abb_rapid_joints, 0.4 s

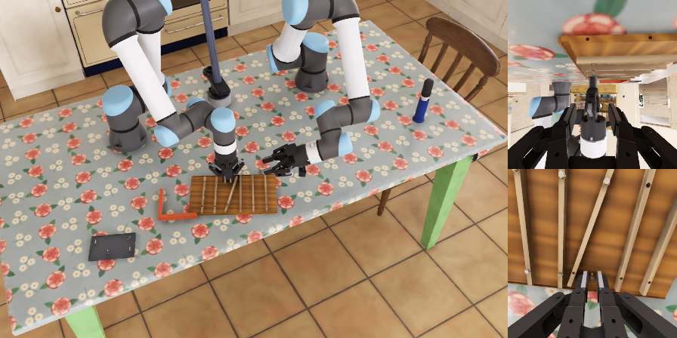R joints 18 13 126 139 90 -145, 451 -153 798, 1 0 -100, -29 -96 0, 12. L joints 10 32 105 104 26 54, 512 -17 853, -39 -84 -37, 90 -43 1, 48. Camera 1603 -565 2151, -62 28 -73, 42 91 -1
T_ROB_R: MoveAbsJ [18.1,13.5,125.9,139.2,90.3,-145.2], vmax, fine, tool0;
T_ROB_R: g_MoveTo 12.0;
T_ROB_L: MoveAbsJ [10.3,32.3,104.6,104.5,26.4,54.4], vmax, fine, tool0;
T_ROB_L: g_MoveTo 47.8;

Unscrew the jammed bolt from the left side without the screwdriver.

T_ROB_R: MoveAbsJ [18.1,13.5,125.7,138.9,90.3,-95.2], vmax, fine, tool0;
T_ROB_R: g_MoveTo 11.5;
T_ROB_L: MoveAbsJ [10.3,32.4,104.6,104.3,26.4,54.3], vmax, fine, tool0;
